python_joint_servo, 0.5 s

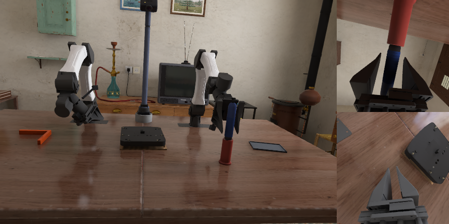R joints -3 18 110 77 56 17, 272 -204 83, -32 57 -76, 52 77 37, 18. L joints -2 7 120 -13 89 0, 548 318 130, 92 3 -40, -3 100 0, 58. Camera 1360 -9 386, -97 11 -23, 10 99 7
right.servo_j([-0.045, 0.312, 1.912, 1.342, 0.978, 0.290])
right.gripper.move(0.018)
left.servo_j([-0.040, 0.115, 2.100, -0.234, 1.560, -0.003])
left.gripper.move(0.058)

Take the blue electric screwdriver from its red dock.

right.servo_j([-0.043, 0.310, 1.913, 1.343, 0.977, 0.291])
left.servo_j([-0.039, 0.115, 2.099, -0.233, 1.558, -0.003])
left.gripper.move(0.020)
